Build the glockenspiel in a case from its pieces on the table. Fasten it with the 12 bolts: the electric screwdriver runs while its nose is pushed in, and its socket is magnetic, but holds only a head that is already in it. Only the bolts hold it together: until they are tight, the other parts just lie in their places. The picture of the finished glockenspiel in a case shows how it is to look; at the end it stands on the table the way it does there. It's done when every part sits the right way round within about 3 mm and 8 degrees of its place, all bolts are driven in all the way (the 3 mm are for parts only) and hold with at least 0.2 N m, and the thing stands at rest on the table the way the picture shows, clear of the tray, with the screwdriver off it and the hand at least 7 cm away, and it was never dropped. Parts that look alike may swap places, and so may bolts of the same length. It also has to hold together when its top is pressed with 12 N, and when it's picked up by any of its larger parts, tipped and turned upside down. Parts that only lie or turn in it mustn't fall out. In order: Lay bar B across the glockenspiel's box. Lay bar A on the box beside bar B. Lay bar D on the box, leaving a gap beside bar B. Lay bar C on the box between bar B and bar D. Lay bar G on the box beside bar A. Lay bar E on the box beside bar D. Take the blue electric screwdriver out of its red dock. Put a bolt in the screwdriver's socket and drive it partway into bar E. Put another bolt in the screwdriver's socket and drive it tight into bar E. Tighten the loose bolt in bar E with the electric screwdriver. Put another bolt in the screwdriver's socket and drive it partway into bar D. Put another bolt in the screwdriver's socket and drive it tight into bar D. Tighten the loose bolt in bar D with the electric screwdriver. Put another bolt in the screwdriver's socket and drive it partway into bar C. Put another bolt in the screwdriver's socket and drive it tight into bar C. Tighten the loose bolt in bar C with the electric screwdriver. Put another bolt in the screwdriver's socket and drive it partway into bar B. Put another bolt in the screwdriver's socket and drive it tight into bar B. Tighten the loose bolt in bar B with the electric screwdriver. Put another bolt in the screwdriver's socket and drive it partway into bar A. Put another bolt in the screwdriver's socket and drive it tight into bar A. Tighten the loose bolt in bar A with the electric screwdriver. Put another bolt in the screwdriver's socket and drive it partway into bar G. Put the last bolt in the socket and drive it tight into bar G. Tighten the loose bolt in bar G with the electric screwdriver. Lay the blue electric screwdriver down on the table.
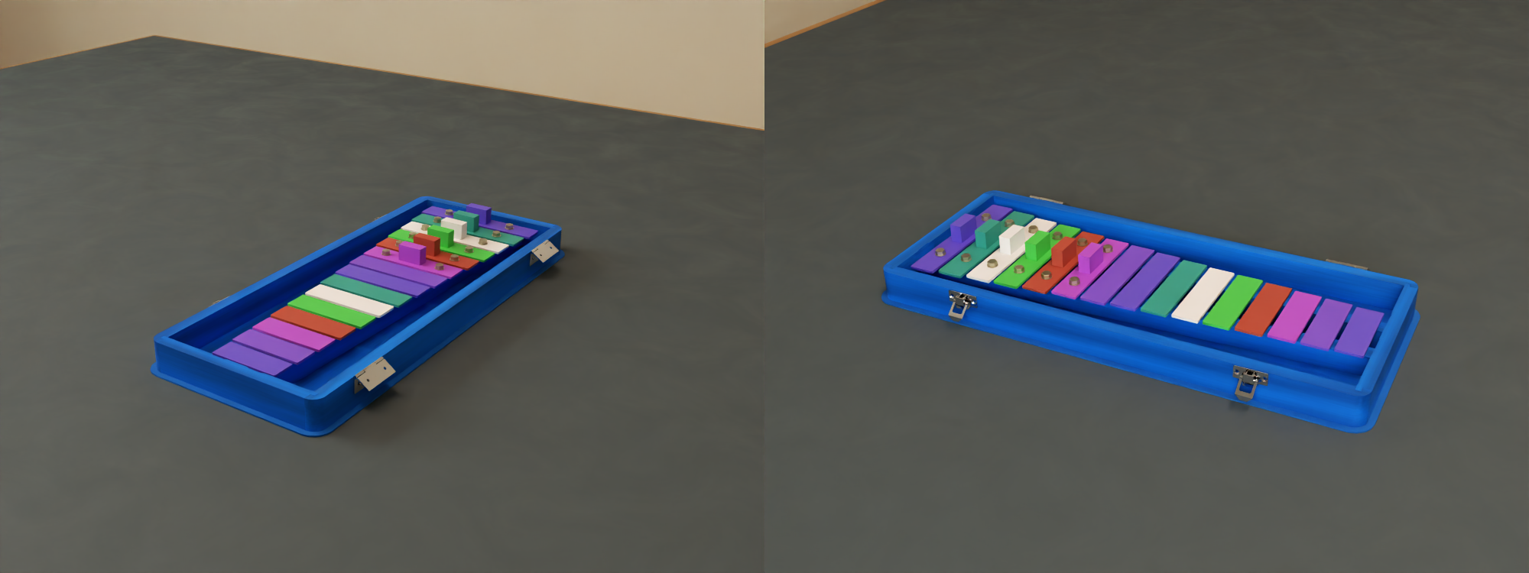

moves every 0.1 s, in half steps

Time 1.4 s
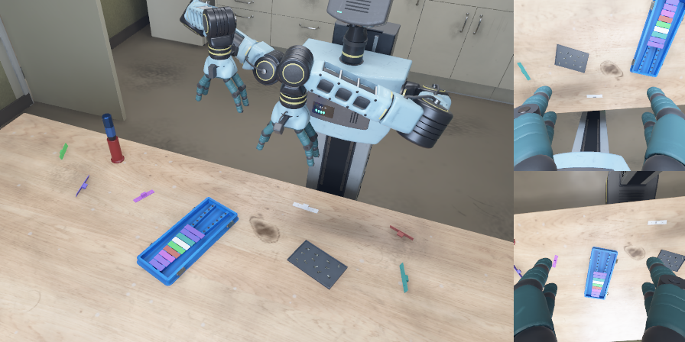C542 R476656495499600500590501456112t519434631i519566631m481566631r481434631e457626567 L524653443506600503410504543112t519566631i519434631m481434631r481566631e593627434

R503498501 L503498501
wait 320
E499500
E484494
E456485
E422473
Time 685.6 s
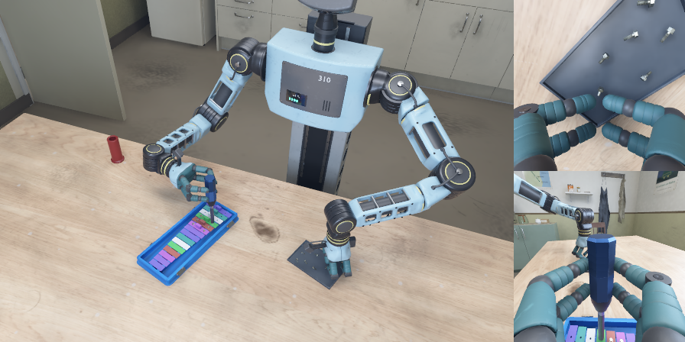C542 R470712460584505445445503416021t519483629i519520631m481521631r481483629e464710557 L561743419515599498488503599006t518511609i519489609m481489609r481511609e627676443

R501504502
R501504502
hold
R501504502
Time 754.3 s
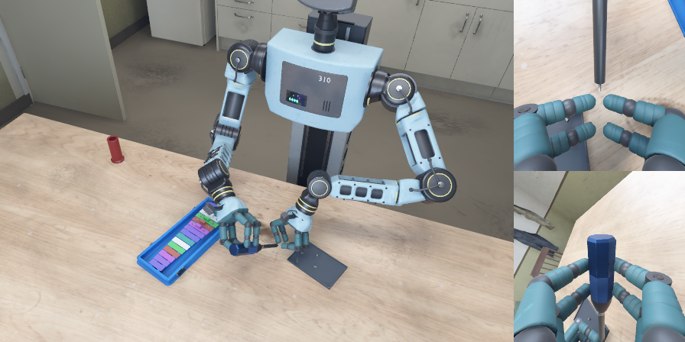C542 R499714415544537418435576499021t519483628i519520631m481521631r481483629e478713532 L528738434464588468437503577007t519511609i519489609m481489609r481512609e623688448

R454464543477484513500 L542502490510576478500
R446470573466474518500 L543498478512594473500
R440476594459468521500 L541494474510604469500
R441482606456466525500e459492592 L541494474505608467500
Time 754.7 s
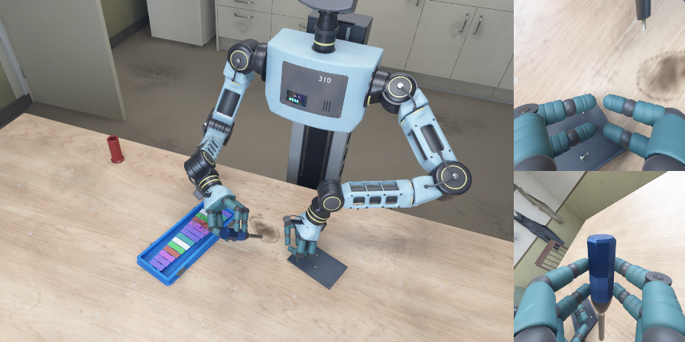C542 R490709425551529419429568479021t519483628i519520631m481521631r481483629e470712541 L534738430468594489479505598006t519511609i519489609m481489609r481512609e627679444

R441482611454466525500 L539492475500610467500
R444482612454464524500 L540494477496610467500
R444482612454464524500 L540496477491610467500
R441482611454464524500 L541496479485610467500
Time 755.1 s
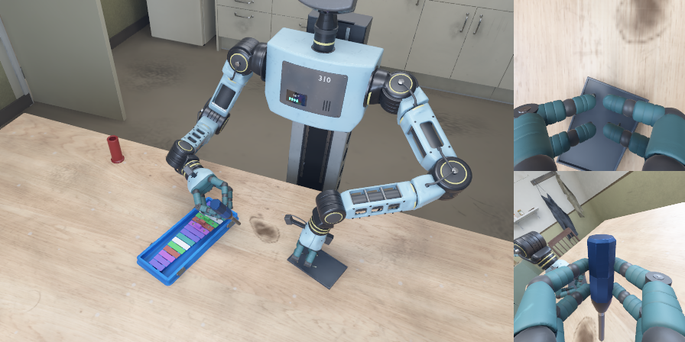C542 R480707443563517424428549450021t519483628i519520631m481521631r481483629e466711555 L538738426483599502541505591006t519511609i519489609m481489609r481512609e623673440

R440482609454464524500 L541496479480610470500
R441482611454464524500 L543496478475610474500
R445482609454464525500 L541500479473602479500
R446490604456466525500 L532512483478580486500
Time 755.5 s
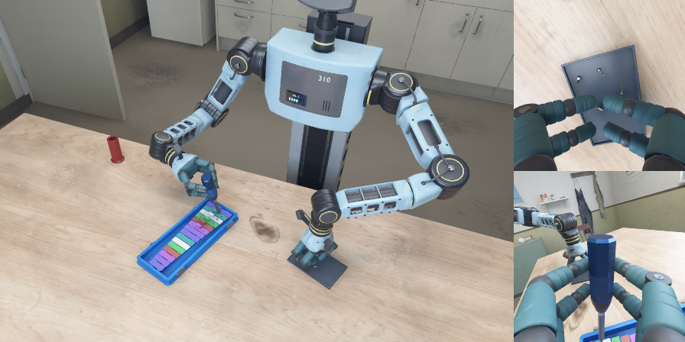C542 R469705460575508435435523428021t519483628i519520631m481520631r481483629e464709563 L542737424497600494587505549006t519511609i519489609m481489609r481512609e620670438

R454500592461468520500 L522522490485554491500
R469518563473478513500 L511520495491528495500
R485530534485486507500
R495526513 L503504501497504499500
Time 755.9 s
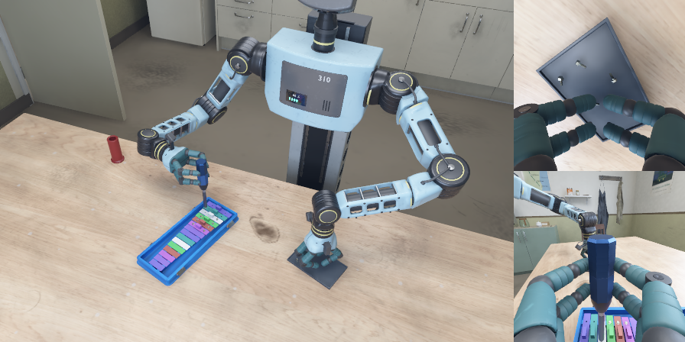C542 R463707471583504444444504417020t519483628i519520631m481520631r481483629e462707565 L544740423499599488596504527006t519511609i519489609m481489609r481512609e620670438

hold
hold
hold
hold
hold
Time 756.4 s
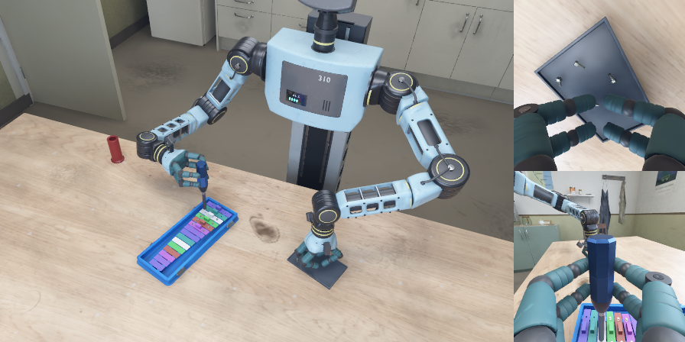C542 R463709472584505445445503416020t519483628i519520631m481520631r481483629e462708565 L545741423499599488596504527006t519511609i519489609m481489609r481512609e620670438

hold
hold
hold
hold
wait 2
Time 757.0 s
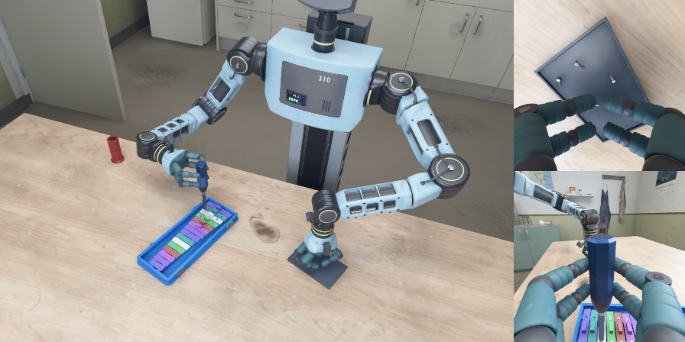C542 R463709472584505445445503416020t519483628i519520631m481520631r481483629e462707565 L545741423499599488596504527006t519511609i519489609m481489609r481512609e620670438

hold
hold
hold
hold
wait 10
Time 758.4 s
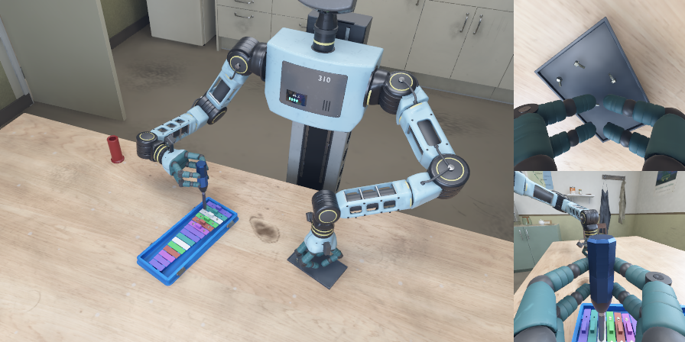C542 R463709472584505445445503416020t519483628i519520631m481520631r481483629e462707565 L545741423499599488596504527006t519511609i519489609m481489609r481512609e620670438

hold
R501502502 L503506501
R501508502 L502512499
R501510502 L502514499
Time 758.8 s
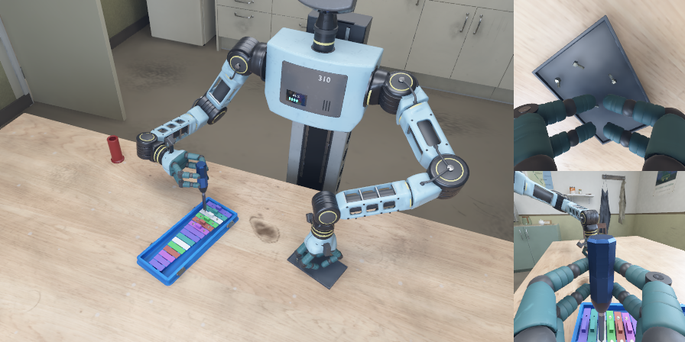C542 R463710472584505445445503416020t519483628i519520631m481520631r481483629e462708565 L545742423499599488596504527006t519511609i519489609m481489609r481512609e620670438

hold
R503502501
hold
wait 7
R501500502
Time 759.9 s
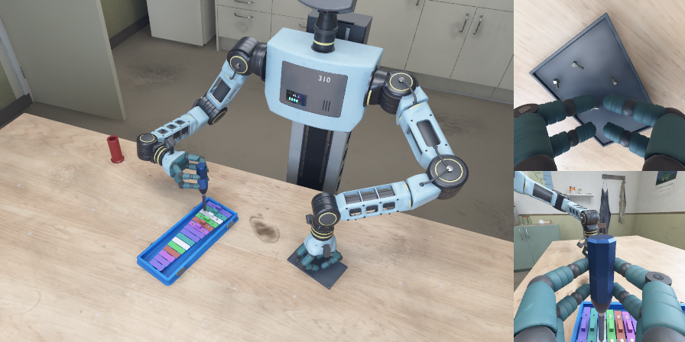C542 R463710472584505445445503416020t519483628i519520631m481520631r481483629e462708564 L545743423499599488596504527006t519511609i519489609m481489609r481512609e620670438

hold
R501502502
hold
R503502501
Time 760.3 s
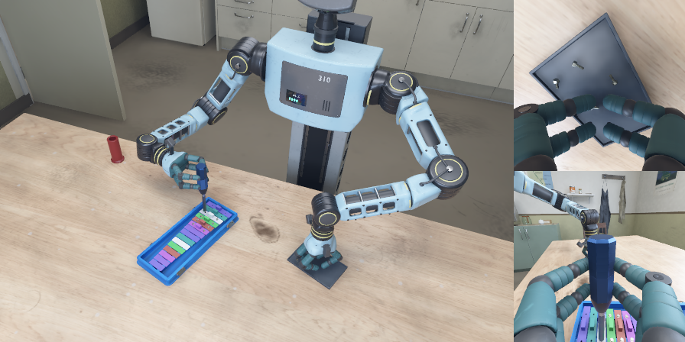C542 R462711472584505445445503416020t519483628i519520631m481520631r481483629e463708564 L545743423499599488596504527006t519511609i519489609m481489609r481512609e620670438

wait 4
R501498502
hold
hold
hold
Re506506493
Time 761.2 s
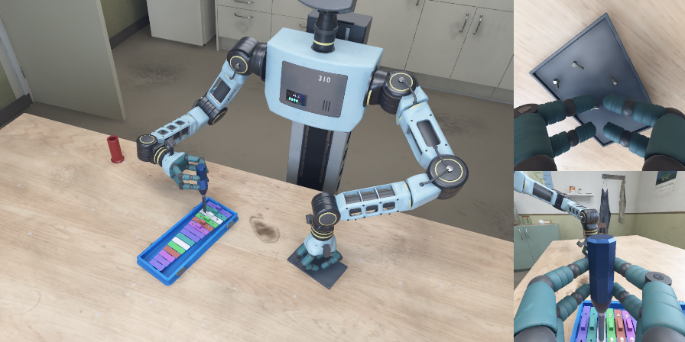C542 R462711472584505445445503416020t519483628i519520631m481520631r481483629e463708564 L545743423499599488596504527006t519511609i519489609m481489609r481512609e620670438

hold
hold
hold
hold
R503500501
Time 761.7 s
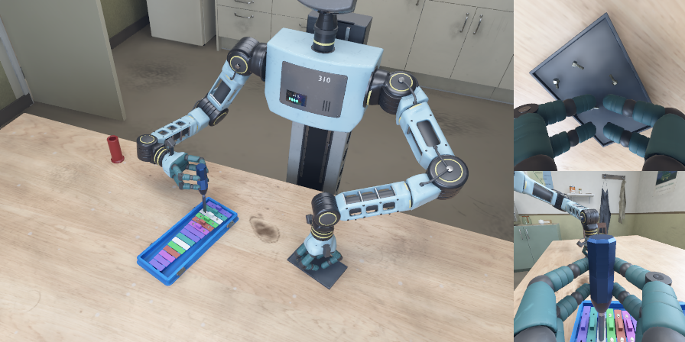C542 R463711472584505445445503416020t519483628i519520631m481520631r481483629e463709564 L545743423499599488596504527006t519511609i519489609m481489609r481512609e620671438

R503502501
R503504501
R501504502
R501504502
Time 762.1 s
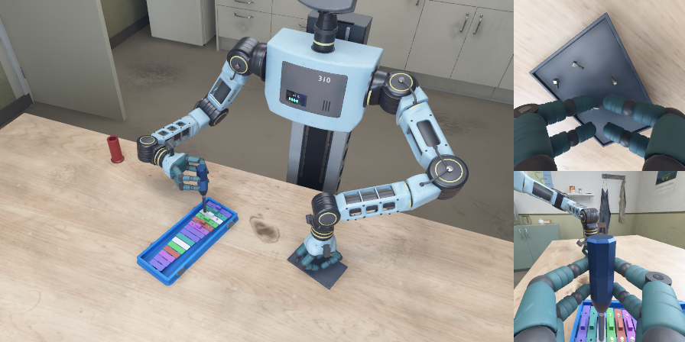C542 R463712472584505445445503416020t519483628i519520631m481520631r481483629e464709564 L545743423499599488596504527006t519511609i519489609m481489609r481512609e620671438

hold
R503504501
hold
R500506500
R501506502
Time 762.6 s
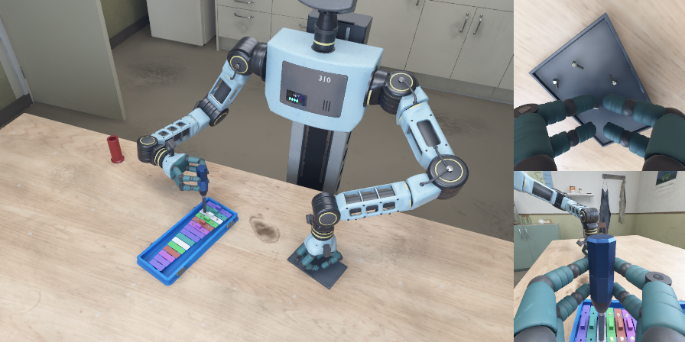C542 R463712472584505445445503416020t519483628i519520631m481520630r481483629e464709563 L545743423499599488596504527006t519511609i519489609m481489609r481512609e620671438

R501508502
hold
hold
R501506502
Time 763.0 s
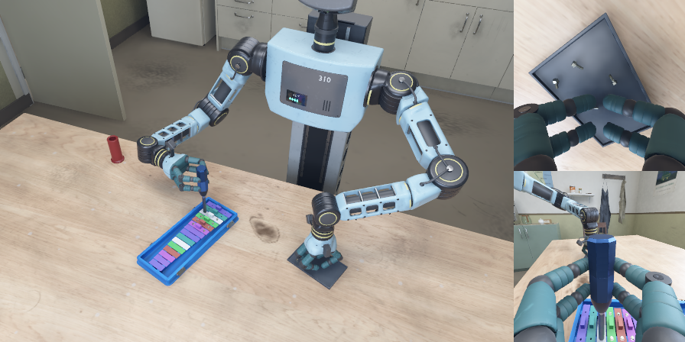C542 R463713472584505445445503416020t519483628i519520631m481520630r481483629e464709563 L545743423499599488596504527006t519511609i519489609m481489609r481512609e620671438

hold
hold
R500506500
hold
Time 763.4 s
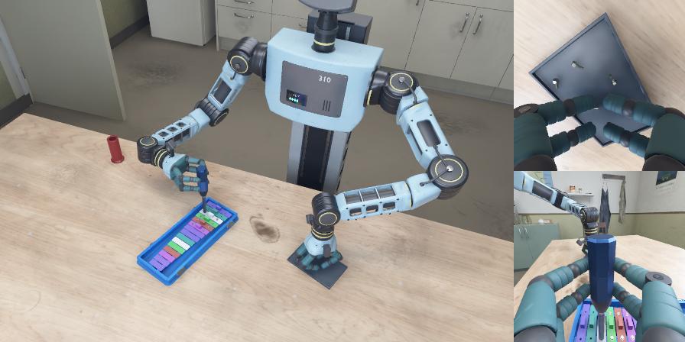C542 R463713472584505445445503416020t519483628i519520631m481520630r481483629e464709563 L545743423499599488596504527006t519511609i519489609m481489609r481512609e620671438

hold
R501506502
hold
hold
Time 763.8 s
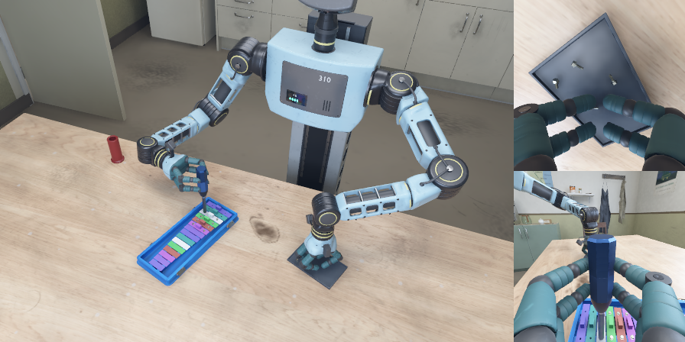C542 R463713472584505445445503416020t519483628i519520631m481520630r481483629e464709563 L545743423499599488596504527006t519511609i519489609m481489609r481512609e620671438

R503506501
hold
hold
R501506502
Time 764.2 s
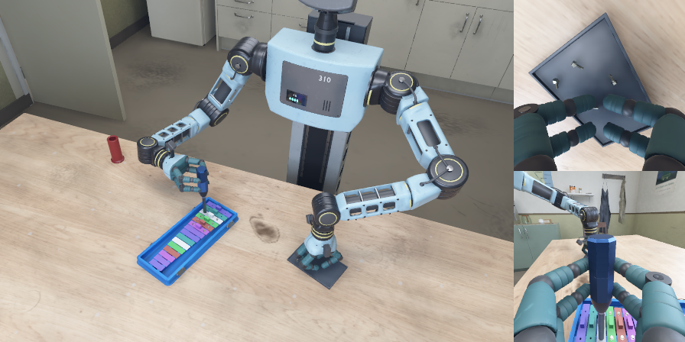C542 R463714472584505445445503416020t519483628i519520631m481520630r481483629e464709563 L545743423499599488596504527006t519511609i519489609m481489609r481512609e620671438

hold
R501506502
hold
R501508502
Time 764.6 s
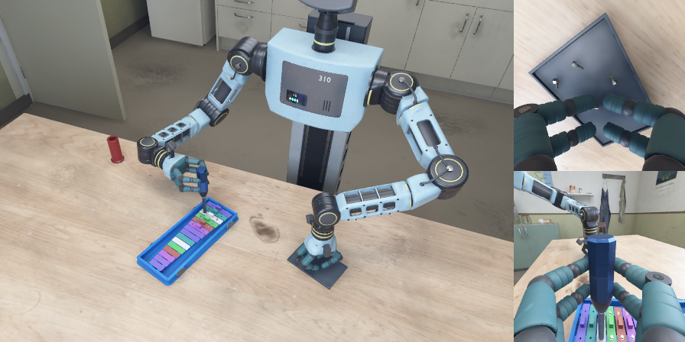C542 R463714472584505445445503416020t519483628i519520631m481520630r481483629e464709563 L545743423499599488596504527006t519511609i519489609m481489609r481512609e620671438

hold
hold
hold
hold
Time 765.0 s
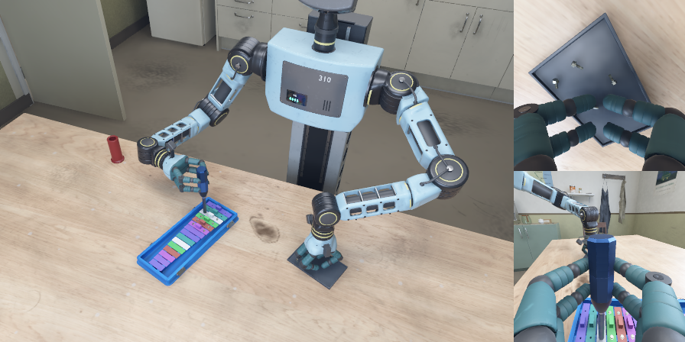C542 R463714472584504445445502416020t519483628i519520631m481520630r481483629e464709563 L545743423499599488596504527006t519511609i519489609m481489609r481512609e620671438

R500508500
hold
hold
hold
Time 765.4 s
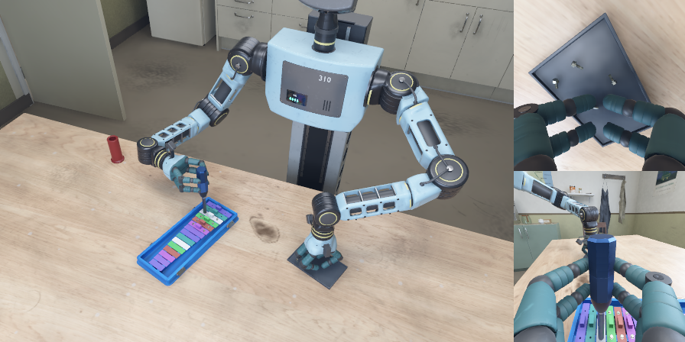C542 R463714472584504445445503416020t519483628i519520631m481520630r481483629e464709563 L545743423499599488596504527006t519511609i519489609m481489609r481512609e620671438

hold
hold
hold
hold
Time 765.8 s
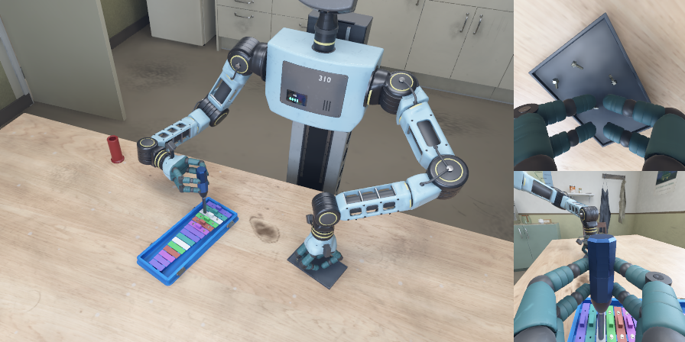C542 R463714472584504446445503416020t519483628i519520631m481521631r481483629e464709563 L545743423499599488596504527006t519511609i519489609m481489609r481512609e620671438

hold
hold
hold
hold
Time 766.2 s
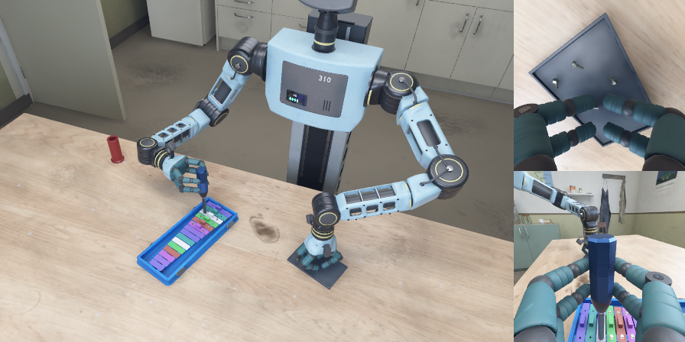C542 R463714472584504445445503416021t519483628i519520631m481521631r481483629e464709563 L545743423499599488596504527006t519511609i519489609m481489609r481512609e620671438

hold
hold
Re512506492
hold
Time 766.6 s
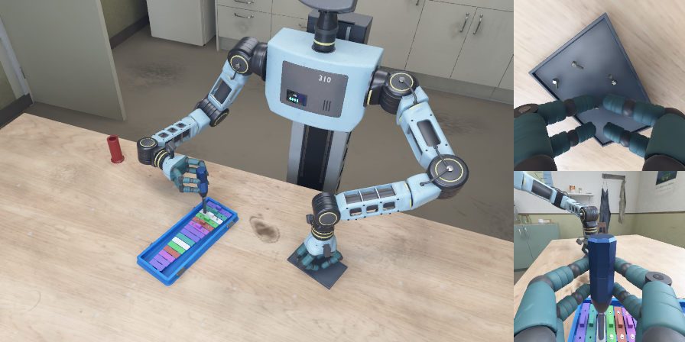C542 R463714472584504445445503416021t519483628i519520631m481521631r481483629e464709563 L545743423499599488596504527006t519511609i519489609m481489609r481512609e620671438

hold
hold
hold
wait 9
R501500502
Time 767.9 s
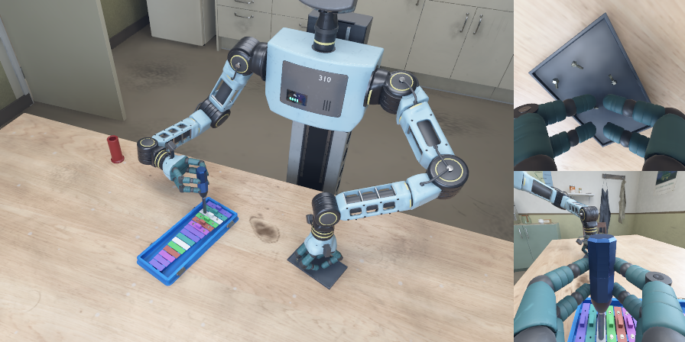C542 R463714472584504445445503416021t519483628i519520631m481521631r481483629e465710562 L545743423499599488596504527006t519511609i519489609m481489609r481512609e620671438

R503492501
R509478496
R519468489
R539466475
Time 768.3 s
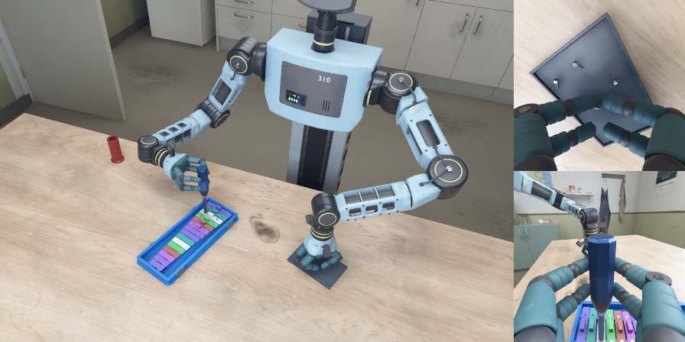C542 R464711470584505445445503416021t519483628i519520631m481521631r481483629e465710562 L544743423499599488596504527006t519511609i519489609m481489609r481512609e620671438

R558472464
R557490465
R543506474497500499500i500462477
R522512486
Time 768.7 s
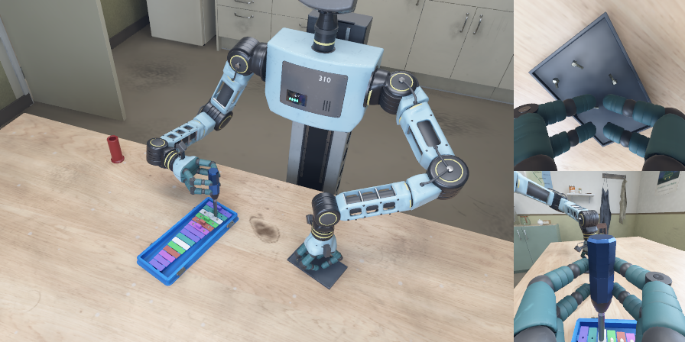C542 R472710465584505446446503416021t519483628i519520631m481520631r481483629e467711560 L545743423499599488596504527006t519511609i519489609m481489609r481512609e620670438

hold
hold
hold
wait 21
R503500503
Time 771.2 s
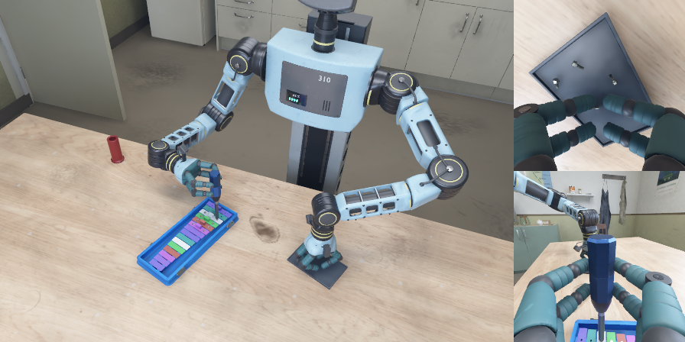C542 R473711464584504445445503416021t519483628i519520631m481520631r481483629e468711560 L545743423499599488596504527006t519511609i519489609m481489609r481512609e620671438

R502502504
R502504504
R501504502
R501504502
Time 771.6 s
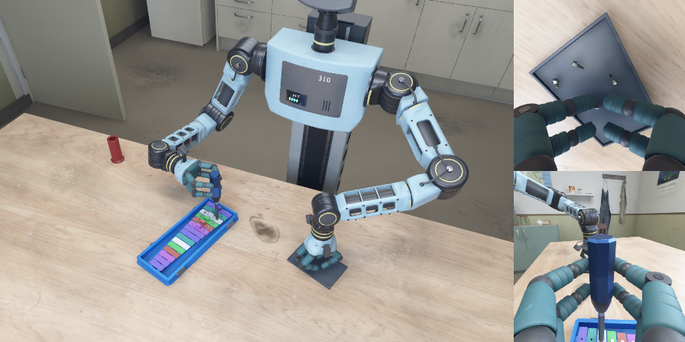C542 R473712464584504445445503416021t519483628i519520631m481520631r481483629e468711560 L545743423499599488596504527006t519511609i519489609m481489609r481512609e620671438

R503504501
R503504501
R503506501
R501508502
